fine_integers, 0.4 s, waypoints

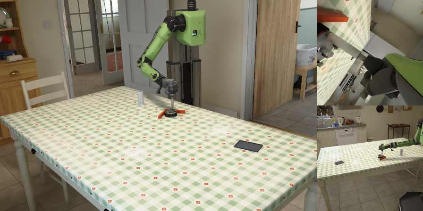R 544 -396 154, 84 -53 -8, 53 85 -6, 0, tips 35 63 103, 20 36 69, 6 36 69, -9 32 64. Base. Camera 2227 -1072 686, -89 32 -32, 35 93 -5
54418,-39639,15432,4183,16188,-4748,0,3520,6301,10265,1987,3644,6929,571,3568,6886,-916,3215,6411,0,0,0

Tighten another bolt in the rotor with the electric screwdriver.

53572,-39179,15486,4025,16351,-4613,0,3458,6487,10152,2107,4632,5719,557,4372,5793,-931,4103,5301,-4,0,-5
